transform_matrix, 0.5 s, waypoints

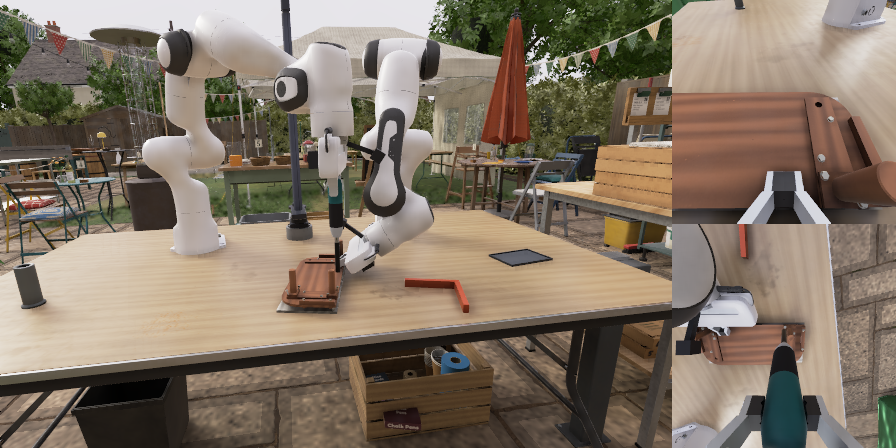R 557 65 266, 0 1 -100, 97 -25 0, 31. L 394 94 34, -21 -83 -52, -97 24 -1, 0. Camera 1301 -38 380, -96 13 -25, 14 99 -3
right matrix: 0.250 0.968 0.001 0.557 0.968 -0.250 0.012 0.065 0.012 -0.002 -1.000 0.266; gripper: 0.031
left matrix: -0.132 -0.970 -0.206 0.394 -0.507 0.244 -0.827 0.094 0.852 -0.005 -0.524 0.034; gripper: 0.000

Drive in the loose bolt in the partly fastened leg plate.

right matrix: 0.357 0.934 0.003 0.557 0.934 -0.357 0.011 0.065 0.011 -0.001 -1.000 0.254; gripper: 0.022
left matrix: -0.121 -0.972 -0.201 0.393 -0.515 0.235 -0.824 0.094 0.849 0.003 -0.529 0.029
